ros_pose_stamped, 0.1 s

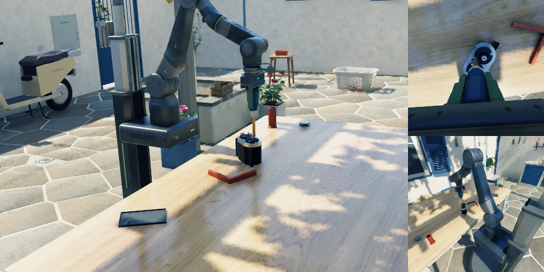R 563 -80 997, 0 1 -100, -10 -100 -1, 30. Base. Camera 1391 -1759 1441, -51 81 -29, 85 52 -5
pose: {position: {x: 0.5631, y: -0.0796, z: 0.9971}, orientation: {x: -0.999, y: 0.050, z: -0.002, w: 0.003}}
gripper: {position: 0.0300}
base: {forward: 0.0000, left: 0.0000, turn_left: 0.000}

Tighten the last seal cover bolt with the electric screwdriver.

pose: {position: {x: 0.5627, y: -0.0788, z: 0.9933}, orientation: {x: -0.999, y: 0.050, z: -0.002, w: 0.002}}
gripper: {position: 0.0201}
base: {forward: 0.0000, left: 0.0001, turn_left: 0.000}
